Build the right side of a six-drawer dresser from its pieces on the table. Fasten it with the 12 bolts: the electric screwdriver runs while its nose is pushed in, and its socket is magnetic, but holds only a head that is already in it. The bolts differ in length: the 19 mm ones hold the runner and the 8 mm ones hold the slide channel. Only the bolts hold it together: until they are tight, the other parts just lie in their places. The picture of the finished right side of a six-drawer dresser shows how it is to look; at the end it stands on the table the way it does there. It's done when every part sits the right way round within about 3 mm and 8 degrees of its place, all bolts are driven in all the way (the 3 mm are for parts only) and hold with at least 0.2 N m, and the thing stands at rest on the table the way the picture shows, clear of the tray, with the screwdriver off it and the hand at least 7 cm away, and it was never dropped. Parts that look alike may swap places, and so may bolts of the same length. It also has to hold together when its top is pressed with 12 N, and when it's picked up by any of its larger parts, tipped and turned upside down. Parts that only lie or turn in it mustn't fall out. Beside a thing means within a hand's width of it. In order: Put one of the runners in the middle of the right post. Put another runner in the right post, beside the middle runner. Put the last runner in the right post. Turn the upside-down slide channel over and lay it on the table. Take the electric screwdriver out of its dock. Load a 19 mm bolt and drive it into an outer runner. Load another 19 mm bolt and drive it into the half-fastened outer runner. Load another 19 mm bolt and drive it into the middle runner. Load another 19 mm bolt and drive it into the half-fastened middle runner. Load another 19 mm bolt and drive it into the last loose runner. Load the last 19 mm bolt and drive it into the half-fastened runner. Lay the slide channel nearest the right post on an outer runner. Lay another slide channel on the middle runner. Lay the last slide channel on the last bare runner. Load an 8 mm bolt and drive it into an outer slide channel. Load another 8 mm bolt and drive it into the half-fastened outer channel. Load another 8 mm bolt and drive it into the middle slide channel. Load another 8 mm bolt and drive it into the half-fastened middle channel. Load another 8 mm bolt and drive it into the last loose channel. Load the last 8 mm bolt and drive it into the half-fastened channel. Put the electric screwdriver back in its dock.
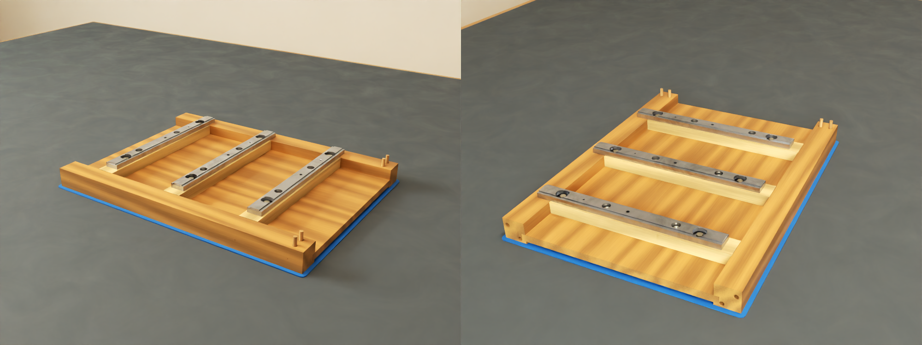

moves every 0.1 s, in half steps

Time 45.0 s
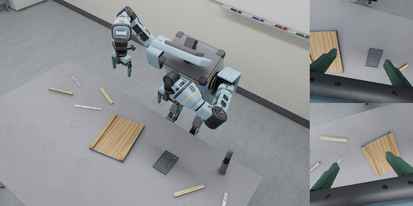C545 R468779594501600500579500439110e470727672 L539795538500600500579500439110e599774504

hold
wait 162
R500490500e504488502 L500490500
R502472502e508470503 L500472500
R502456502498500502500e510454503 L502456502498500502500e503456506
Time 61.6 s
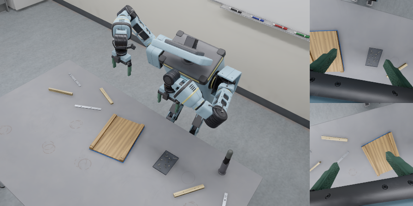C545 R469776595501600500579499439110e471724672 L539792538500600500579500439110e599771504

R500450500e510446503 L502450502e505450507
R500452500e508446499 L500452500e505452507
R500464500e504454497 L498466498e505462507
R498484498502500498500 L498484498502500498500
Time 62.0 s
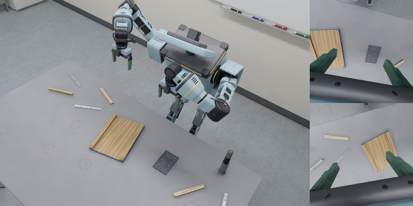C545 R469766595500600499579500439110e473712672 L539781539499600499579500439110e600761506

R498500498
L500504500
R500496500
hold
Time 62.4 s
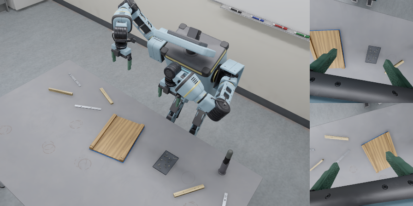C545 R468766594501600500579499439110e472712672 L539781539500600500579500439110e600761506

L500498500
hold
hold
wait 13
R498500500
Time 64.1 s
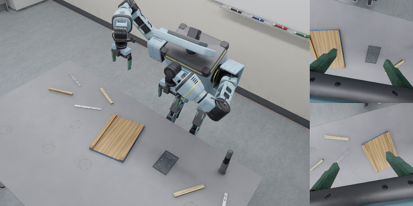C545 R468766594501600500579499439110e472712672 L539781539500600500579500439110e600761506

R492498499498500502500
R484498500494500503500
R474496501491502505500e498500516
R464496502489502507500
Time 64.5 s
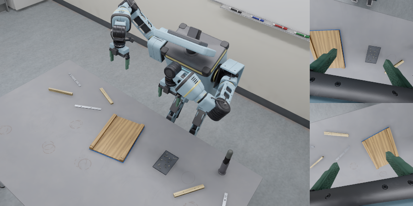C545 R464765594498600495579499438110e472712674 L539781539500600500579500439110e600760506

R456494501485502510500e499506526
R445496503482502512500
R437490504480500516500e498514536
R429490507480500518500
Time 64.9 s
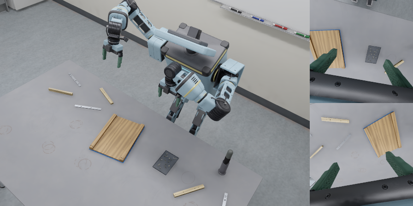C545 R451763595488597481579498438110e471715680 L539781539500600500579500439110e600760506

R420488510477502519500e497522542
R414488514475500521500
R409486517475500525500e496532548
R403486522476500529500
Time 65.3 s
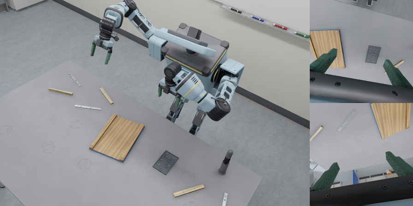C545 R431761599471589464579500438110e470721690 L539781539500600500579500439110e600760506

R402486526476498531500e494542550
R402490526476496533500e494546548
R402492528477494536500
R404496528479494538500e489562541
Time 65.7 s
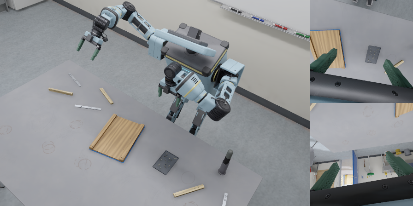C545 R410759605453571448580509440110e468733701 L539781539500600500579500439110e600760506

R409500523481492540500
R417502518485490542500e486568529
R426508509486488545500
R440510497488484547500
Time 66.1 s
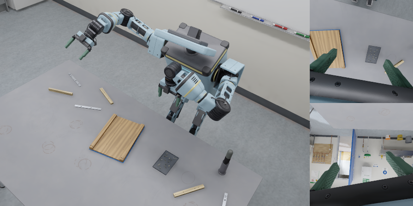C545 R392760608439546436579529445110e465748707 L539781539500600500579500439110e600760506

R452516480490482549500
R466514464492480551500e481578494
R487514446493476554500
R505508430495474558500
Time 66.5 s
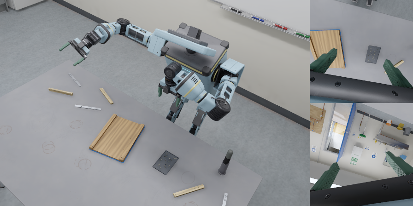C545 R386763598438517423570556456110e460766706 L539781539500600500579500439110e600760506

R513492427498474566500e478572465
R514468439501478577500
R514448455504484583500
R518454466510488586500
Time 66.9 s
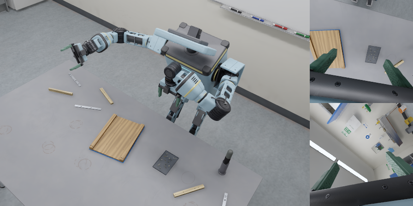C545 R390755586451485414531589467110e456779698 L539781538500600500579500439110e600760506

R528456467511488588500
R539470462513486588500
R550486458515484589500e486518468
R560500453517484589500
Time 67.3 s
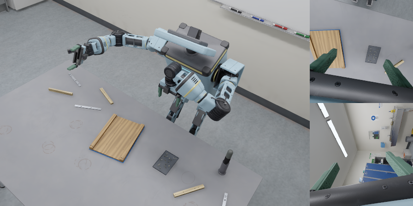C545 R399751577478470407470593477110e453782692 L539782538500600500579500439110e600760506

R564516452518482587500
R566522456518480587500
R568544456522478585500
R563556459522478583500e490494465
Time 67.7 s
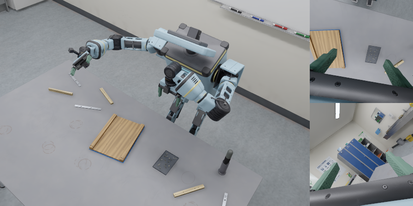C545 R414757567511480403421557480110e451785684 L539781539500600500579500439110e600760506

R559566463524476580500
R552572470525472578500
R543584479527470574500
R532582488527470572500
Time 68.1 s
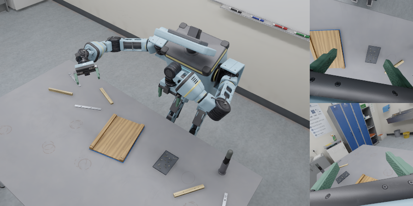C545 R425774561534512407406509467110e449783676 L539781538500600500579500439110e600760506

R523582495530470568500
R514582504530470564500
R503578512531470558500e492480469
R492572519534470555500
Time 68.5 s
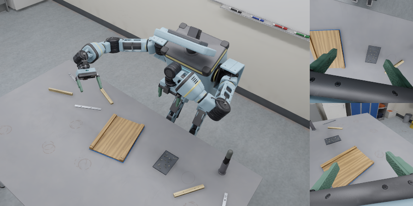C545 R427792563539550423421477444110e447780669 L539781538500600500579500439110e600760506

R485562524534470551500
R478554530533472546500
R474546535533474542500
R471536537534476538500
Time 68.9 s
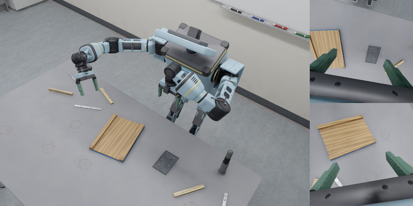C545 R422803570531579447445470422110e447777662 L539781539500600500579500439110e600760506

R469528539534478534500
R469520540533480530500
R469512539531482526500
R469506537529484524500
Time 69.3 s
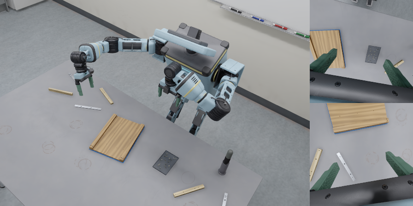C545 R415807578517594472464480409110e446772657 L539781539500600500579500439110e600760506

R472500535526486521500
R474496533524490517500
R476494529522492515500
R481494526519492512500
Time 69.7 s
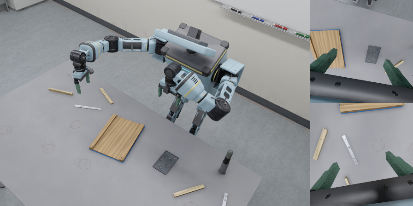C545 R409806585506599490473492404110e447769654 L539781539500600500579500439110e600760506

R485492522515494510500
R488494519513496508500
R490494513509498505500
R495496507506498503500
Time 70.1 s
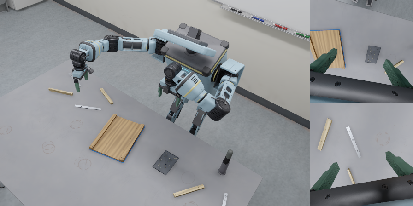C545 R407805589502600499476499403110e447767653 L539781539500600500579500439110e600760506

R498498504
hold
hold
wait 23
B501497500
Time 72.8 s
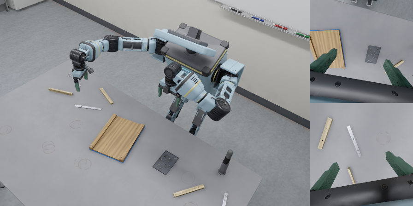C545 R407805589501600499477500403110e447767653 L539781539500600500579500439110e600760506

B502493500
B503488500
B504482500
B505478500
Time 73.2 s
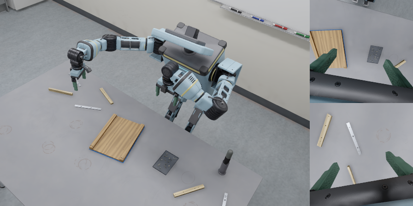C545 R402805591501600499477500403110e442767655 L534781540500600500579500439110e595760508

B506474500
B507471500
B507468500
B508466500
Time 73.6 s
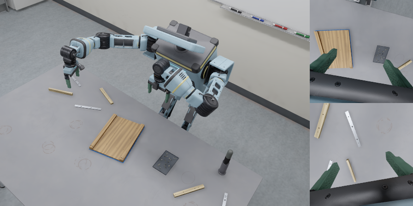C545 R390805596501600499477500403110e430767660 L522781546500600500579500439110e583760514

B508465500
B509464500
B509464500
B508465500
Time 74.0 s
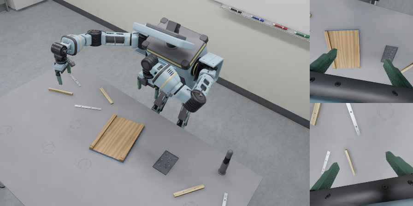C545 R375805603501600499477500403110e415767667 L507781553500600500579500439110e568760520

B508467500
B507469500
B506472500
B506475500
